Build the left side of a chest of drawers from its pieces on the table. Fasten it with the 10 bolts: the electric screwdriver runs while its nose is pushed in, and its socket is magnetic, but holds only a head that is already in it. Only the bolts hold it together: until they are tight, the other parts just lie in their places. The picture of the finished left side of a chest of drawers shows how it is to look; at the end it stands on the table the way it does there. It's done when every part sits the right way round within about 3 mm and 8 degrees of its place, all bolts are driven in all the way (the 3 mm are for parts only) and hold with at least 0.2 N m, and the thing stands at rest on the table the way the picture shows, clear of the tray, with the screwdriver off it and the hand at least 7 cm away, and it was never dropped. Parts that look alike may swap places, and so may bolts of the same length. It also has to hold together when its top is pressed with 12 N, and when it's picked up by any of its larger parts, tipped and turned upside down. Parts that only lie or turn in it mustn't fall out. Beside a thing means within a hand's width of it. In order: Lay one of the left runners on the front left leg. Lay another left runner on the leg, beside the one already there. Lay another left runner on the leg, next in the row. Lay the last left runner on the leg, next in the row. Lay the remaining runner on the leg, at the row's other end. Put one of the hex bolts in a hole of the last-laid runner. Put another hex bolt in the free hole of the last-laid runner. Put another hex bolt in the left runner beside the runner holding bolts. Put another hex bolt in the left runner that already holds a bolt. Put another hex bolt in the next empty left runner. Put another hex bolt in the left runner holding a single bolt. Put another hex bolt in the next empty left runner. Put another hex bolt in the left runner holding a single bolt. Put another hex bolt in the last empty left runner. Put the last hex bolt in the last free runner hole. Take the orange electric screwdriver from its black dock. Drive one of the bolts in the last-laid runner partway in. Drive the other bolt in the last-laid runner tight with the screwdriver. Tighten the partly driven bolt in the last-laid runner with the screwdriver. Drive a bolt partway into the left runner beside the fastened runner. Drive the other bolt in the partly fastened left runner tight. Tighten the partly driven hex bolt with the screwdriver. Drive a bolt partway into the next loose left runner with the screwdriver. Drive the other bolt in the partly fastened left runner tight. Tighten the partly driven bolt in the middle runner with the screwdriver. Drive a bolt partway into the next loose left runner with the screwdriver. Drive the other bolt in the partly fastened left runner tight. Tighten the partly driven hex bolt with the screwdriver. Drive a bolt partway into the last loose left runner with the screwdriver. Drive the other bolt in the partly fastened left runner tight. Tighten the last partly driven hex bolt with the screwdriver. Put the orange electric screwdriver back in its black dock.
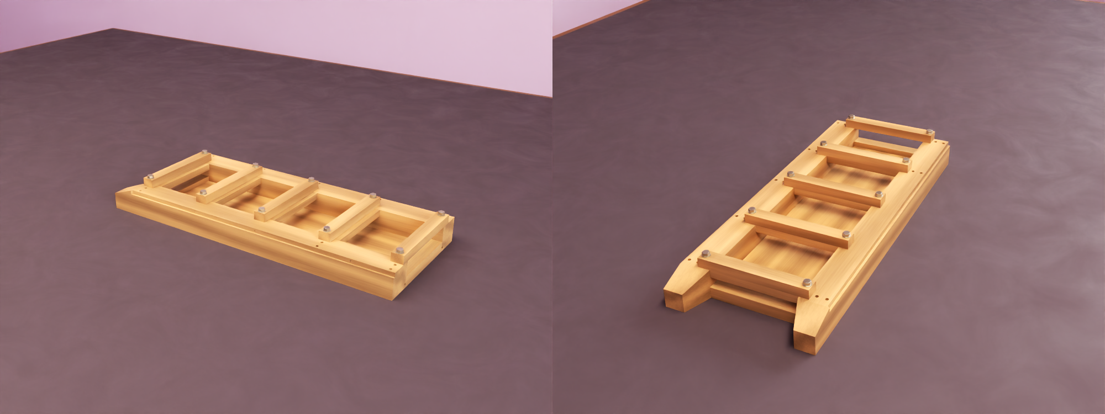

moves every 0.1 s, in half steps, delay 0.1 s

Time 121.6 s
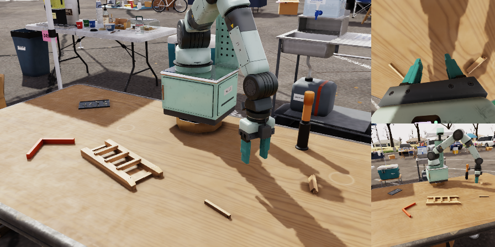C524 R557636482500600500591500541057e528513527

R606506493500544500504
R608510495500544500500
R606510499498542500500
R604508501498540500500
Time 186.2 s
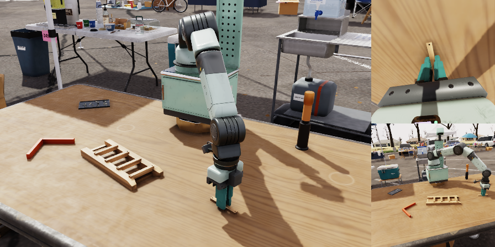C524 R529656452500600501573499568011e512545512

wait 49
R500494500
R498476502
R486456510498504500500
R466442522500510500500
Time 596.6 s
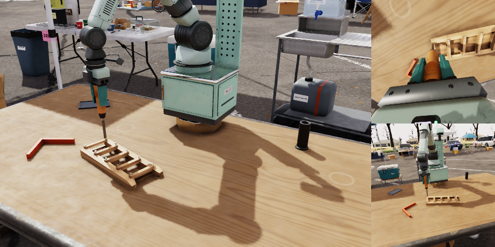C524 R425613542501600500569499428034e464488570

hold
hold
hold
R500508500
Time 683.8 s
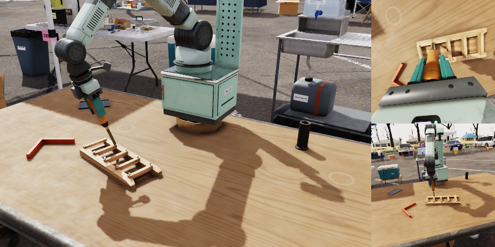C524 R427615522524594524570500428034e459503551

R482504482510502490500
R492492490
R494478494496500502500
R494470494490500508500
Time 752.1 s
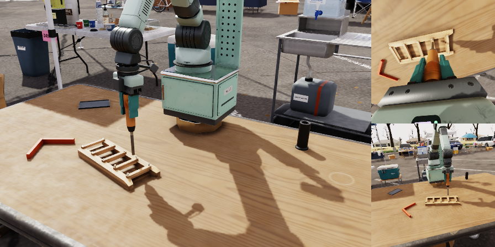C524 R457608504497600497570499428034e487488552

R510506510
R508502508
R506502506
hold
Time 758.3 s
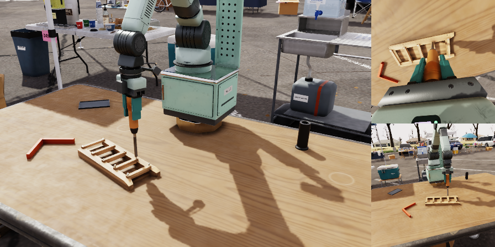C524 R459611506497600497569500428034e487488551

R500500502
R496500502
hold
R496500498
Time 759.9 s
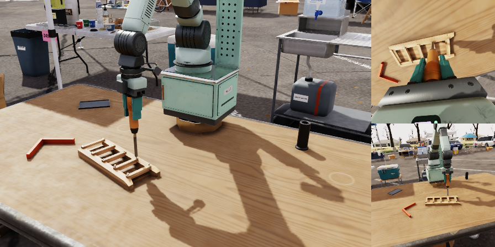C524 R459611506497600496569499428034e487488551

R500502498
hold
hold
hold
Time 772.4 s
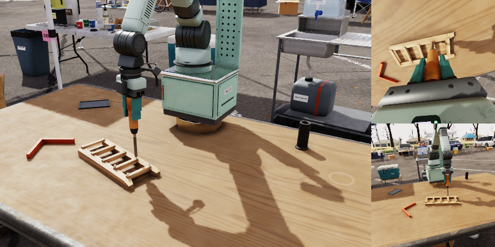C524 R459611506498600497570499428034e487488551

R500506500
R500508500
hold
hold
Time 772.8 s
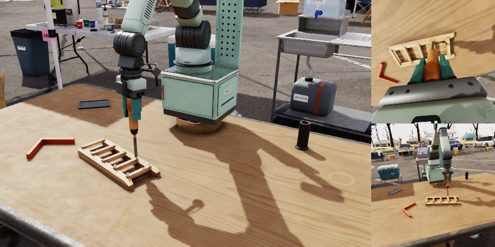C524 R459612506498600497570499428034e487489551

R500506500
R500508500
hold
hold
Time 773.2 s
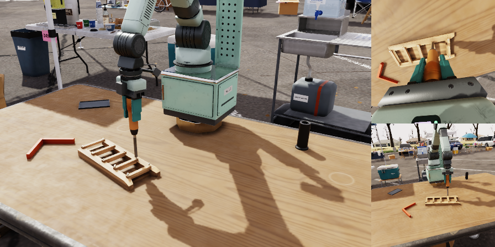C524 R459612506498600497570499428034e487489550

R500506500
R500508500
hold
hold
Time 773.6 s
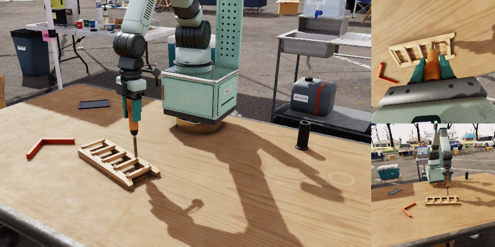C524 R459613506498600497570499428034e487489550

hold
R500508500
hold
hold
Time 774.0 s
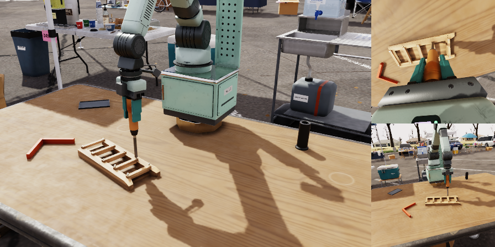C524 R459613506498600497570499428034e486489550

hold
R500508500
hold
hold
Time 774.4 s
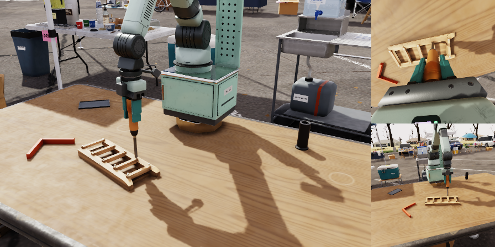C524 R459613506498600497570499428034e486489550

hold
hold
Re492502500
hold
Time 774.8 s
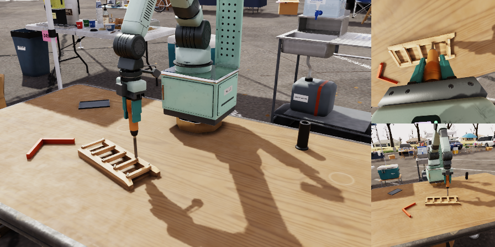C524 R459613506498600497570499428034e486489550

R494502494502502496500
R486498488508500492500
R478500478514500484500
R472504472520500480500
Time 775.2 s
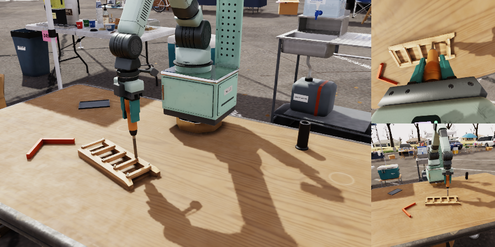C524 R458612505501600501570500428034e484491549

R466508468522500476500
R466510466522500474500
R468512468520500478500
R470514468520502480500
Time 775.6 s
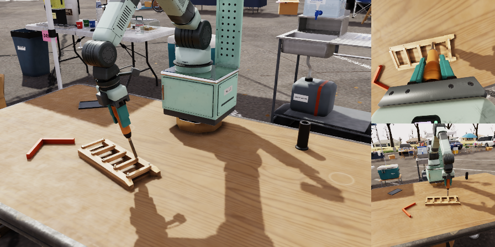C524 R451614499520596519570500428034e473504540

R476508478514502486500
R488498490506500492500
R494484494498500500500
R496472496494500506500
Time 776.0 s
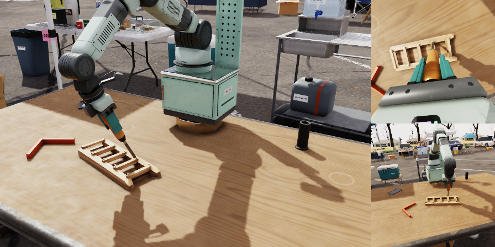C524 R447615494530591529569500428034e466517534

R492468492488500514500
R488474490480500522500
R488480488476500524500
R488484488474500526500
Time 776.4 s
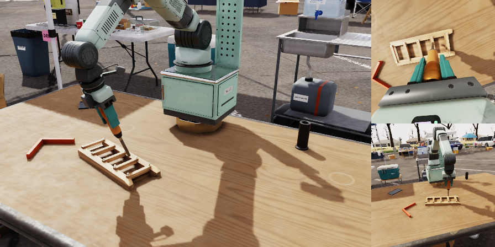C524 R445610492521596520569500428034e470509538

R488488490476500526500
R490490490478500522500
R494496492484500518500
R496502496490500512500
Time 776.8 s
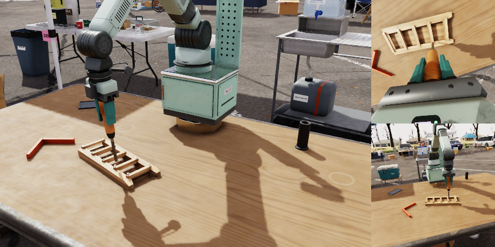C524 R443608490503600501569499428034e476499543

R498504498
R498500500498500502500
hold
hold
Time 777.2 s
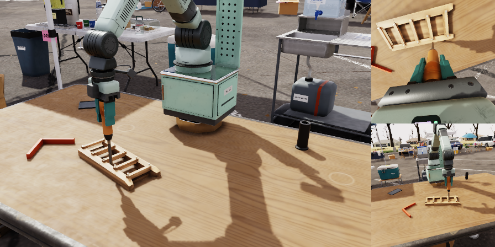C524 R442609489497600497569499428034e478498544

hold
hold
hold
hold
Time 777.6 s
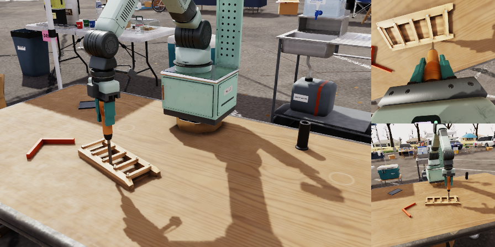C524 R442608489497600496569499428034e478497544

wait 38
R502500502
R508504506
R512506510
R510506512
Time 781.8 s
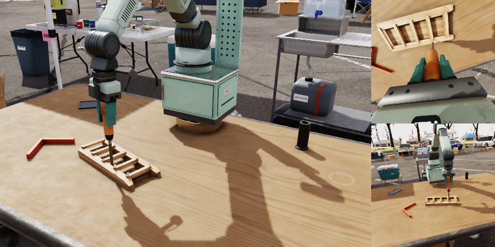C524 R443609490497600496569499428034e478497544

R508502508
R504502504
hold
hold
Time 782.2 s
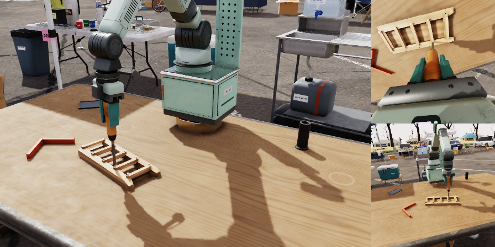C524 R444610492497600496569499428034e479496544

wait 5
R500500500
R500502500
R500502500
R500502500
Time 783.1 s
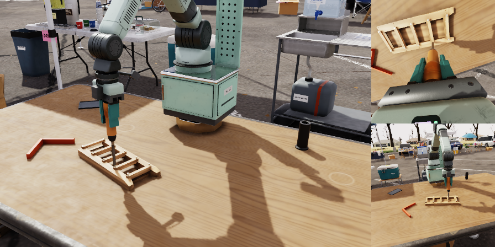C524 R444611492497600496569499428034e479497544

hold
hold
R500498500
hold
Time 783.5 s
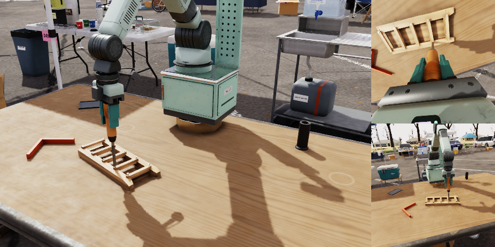C524 R444611492497600496569499428034e479497544

hold
hold
hold
R500500500
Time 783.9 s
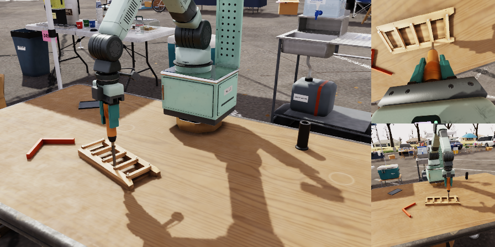C524 R444611492497600496569499428034e479497544

R500502500
hold
R500502500
R500502498
hold
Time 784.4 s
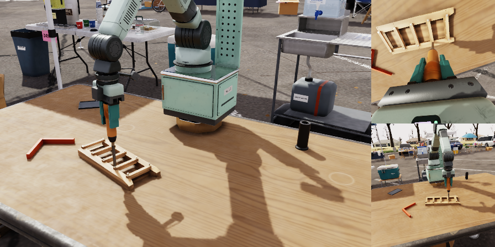C524 R444611492497600497569499428034e478497544

R502502500
R502500502
R500500502
hold
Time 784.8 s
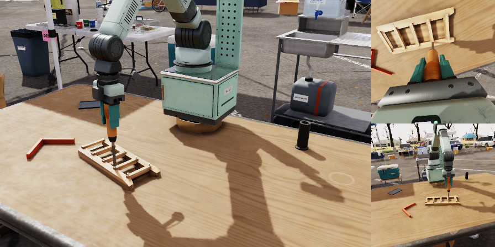C524 R444611492497600496569500428034e479497544

R496502500
hold
R496500498
hold
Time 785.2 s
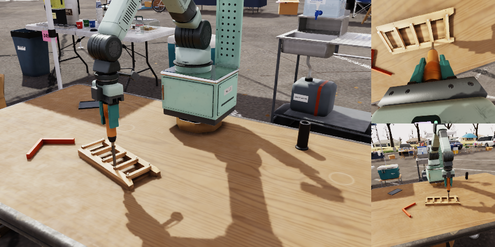C524 R444611492498600496569499428034e478497544

R500500496
R502500496
R502502498
R502502500
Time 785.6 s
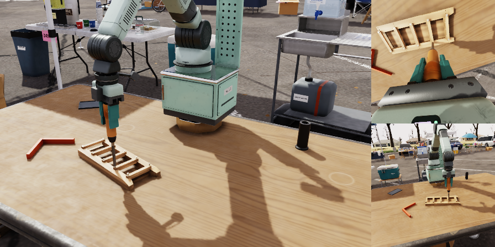C524 R444611491497600497569500428034e478498543

R502500502
R502500502
R500500502
R498500502
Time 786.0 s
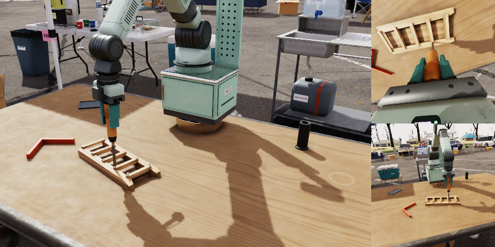C524 R445611492497600497569500428034e479497544

hold
R498502500
R500500498
hold
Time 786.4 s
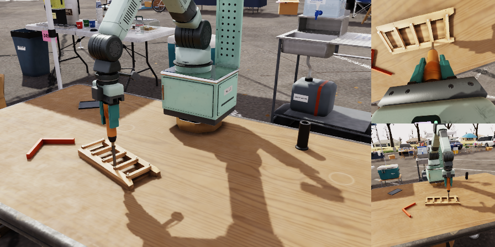C524 R444611492498600496569499428034e478497544

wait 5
R500504500
R500506500
R500508500
hold
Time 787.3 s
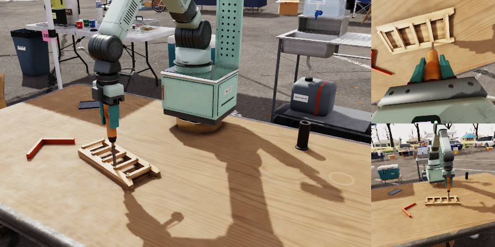C524 R444612491497600497569499428034e478497544

R500508500
hold
R500508500
R500508500
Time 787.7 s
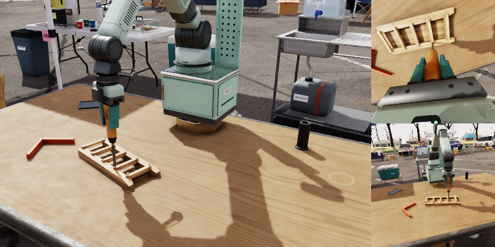C524 R444612491497600497569499428034e478498544

hold
R500510500
hold
hold
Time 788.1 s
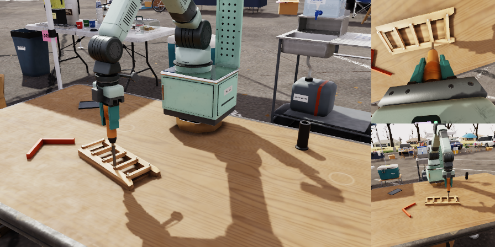C524 R444613491498600497569499428034e478498543

R500508500
R500510500
hold
hold
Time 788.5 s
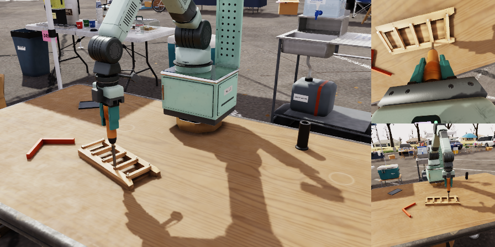C524 R444613491498600497569500428034e478498543

R500510500
hold
hold
R500510500
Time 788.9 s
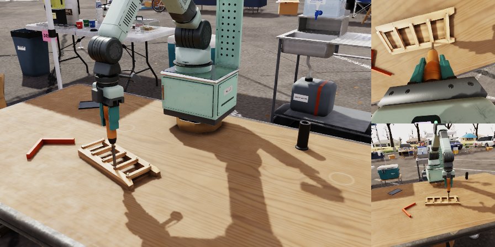C524 R444613491498600497569500428034e478498543

hold
hold
hold
hold
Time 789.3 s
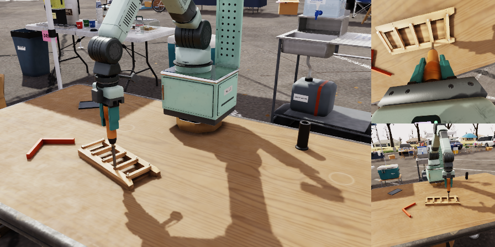C524 R444613491498600497569500428034e478498543

hold
hold
hold
hold
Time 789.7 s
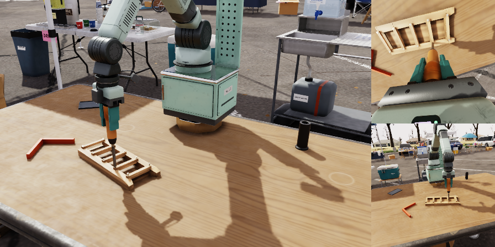C524 R444613491498600497569500428034e478498543

hold
hold
R500510500
hold
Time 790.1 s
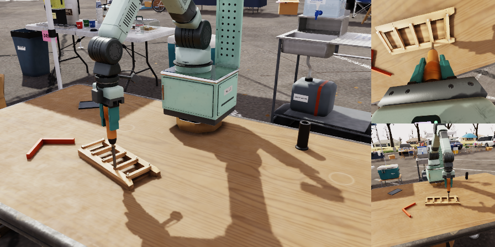C524 R444613491498600497569500428034e478498543

hold
hold
hold
R500510500
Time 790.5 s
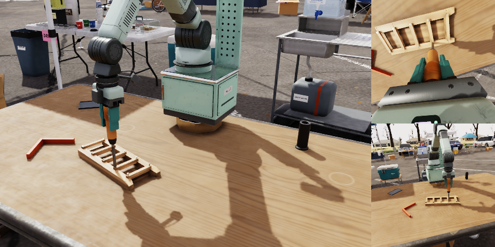C524 R444613491498600497569500428034e478498543

hold
hold
hold
hold
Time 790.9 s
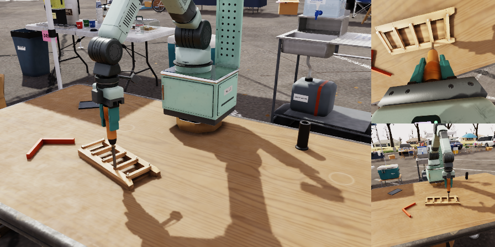C524 R444613491498600497569500428034e478499543

R500510500
hold
hold
hold
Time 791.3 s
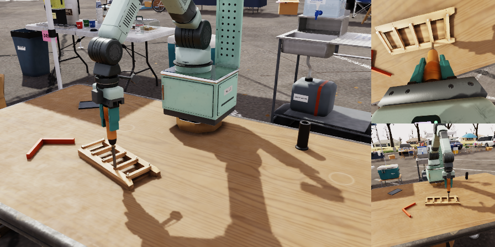C524 R444614491498600497569500428034e478499543

hold
hold
R500510500
hold
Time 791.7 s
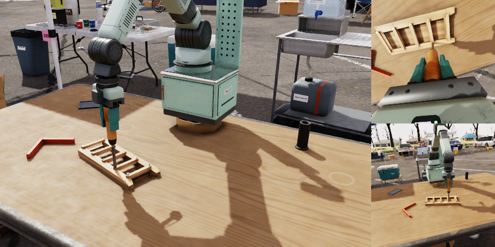C524 R444614491498600497569500428034e478499543

hold
hold
hold
R500510500
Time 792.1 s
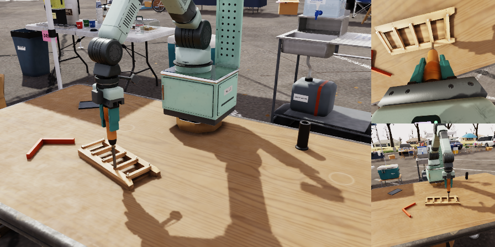C524 R444614491498600497569500428034e478499543

hold
hold
hold
hold
